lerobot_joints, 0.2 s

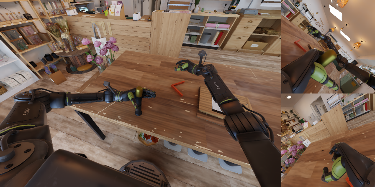R joints 67 13 -44 44 -95 36 -148, 748 -33 186, 13 90 -42, 99 -15 0, 32, tips 16 15 108, 16 79 109, 6 44 74, -10 40 66, -21 39 60. L joints 61 60 -91 103 16 46 135, 390 86 180, -49 -87 8, -87 47 -15, 96, tips 15 12 123, 21 -106 124, 4 -106 126, -13 -107 121, -28 -103 103. Torso joints 337. Base. Head 17 47. Camera 100 24 546, 65 20 -73, 29 -96 0
{"right_j1.pos": 67.4, "right_j2.pos": 12.9, "right_j3.pos": -44.3, "right_j4.pos": 43.7, "right_j5.pos": -94.6, "right_j6.pos": 36.2, "right_j7.pos": -147.9, "right_grip.pos": 33, "right_thumb_x.pos": 16.0, "right_thumb_y.pos": 14.8, "right_thumb_z.pos": 108.3, "right_index_x.pos": 15.7, "right_index_y.pos": 79.0, "right_index_z.pos": 109.2, "right_middle_x.pos": 6.5, "right_middle_y.pos": 43.7, "right_middle_z.pos": 74.1, "right_ring_x.pos": -9.9, "right_ring_y.pos": 40.3, "right_ring_z.pos": 66.0, "right_little_x.pos": -20.9, "right_little_y.pos": 39.1, "right_little_z.pos": 59.6, "left_j1.pos": 61.0, "left_j2.pos": 60.2, "left_j3.pos": -90.6, "left_j4.pos": 102.6, "left_j5.pos": 16.2, "left_j6.pos": 46.4, "left_j7.pos": 134.6, "left_grip.pos": 100, "left_thumb_x.pos": 14.6, "left_thumb_y.pos": 12.4, "left_thumb_z.pos": 122.9, "left_index_x.pos": 21.2, "left_index_y.pos": -105.8, "left_index_z.pos": 124.1, "left_middle_x.pos": 4.2, "left_middle_y.pos": -105.9, "left_middle_z.pos": 125.6, "left_ring_x.pos": -12.9, "left_ring_y.pos": -106.6, "left_ring_z.pos": 121.4, "left_little_x.pos": -27.7, "left_little_y.pos": -103.1, "left_little_z.pos": 102.9, "t1.pos": 337.0, "forward.pos": 0.0, "left.pos": 0.0, "turn_left.pos": 0.0, "pan.pos": 16.8, "tilt.pos": 46.8}

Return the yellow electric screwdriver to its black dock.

{"right_j1.pos": 67.4, "right_j2.pos": 12.9, "right_j3.pos": -44.3, "right_j4.pos": 43.7, "right_j5.pos": -94.6, "right_j6.pos": 36.2, "right_j7.pos": -147.9, "right_grip.pos": 33, "right_thumb_x.pos": 15.7, "right_thumb_y.pos": 14.5, "right_thumb_z.pos": 108.5, "right_index_x.pos": 15.8, "right_index_y.pos": 79.1, "right_index_z.pos": 109.2, "right_middle_x.pos": 5.7, "right_middle_y.pos": 43.7, "right_middle_z.pos": 74.5, "right_ring_x.pos": -9.9, "right_ring_y.pos": 40.0, "right_ring_z.pos": 65.3, "right_little_x.pos": -21.5, "right_little_y.pos": 39.1, "right_little_z.pos": 59.0, "left_j1.pos": 61.6, "left_j2.pos": 60.6, "left_j3.pos": -90.9, "left_j4.pos": 99.7, "left_j5.pos": 15.6, "left_j6.pos": 49.4, "left_j7.pos": 136.0, "left_grip.pos": 100, "left_thumb_x.pos": 15.1, "left_thumb_y.pos": 12.5, "left_thumb_z.pos": 122.4, "left_index_x.pos": 20.6, "left_index_y.pos": -106.3, "left_index_z.pos": 124.6, "left_middle_x.pos": 4.2, "left_middle_y.pos": -106.2, "left_middle_z.pos": 125.6, "left_ring_x.pos": -12.9, "left_ring_y.pos": -106.6, "left_ring_z.pos": 121.3, "left_little_x.pos": -27.8, "left_little_y.pos": -104.6, "left_little_z.pos": 102.4, "t1.pos": 337.0, "forward.pos": -0.1, "left.pos": 0.1, "turn_left.pos": 0.0, "pan.pos": 16.8, "tilt.pos": 46.8}
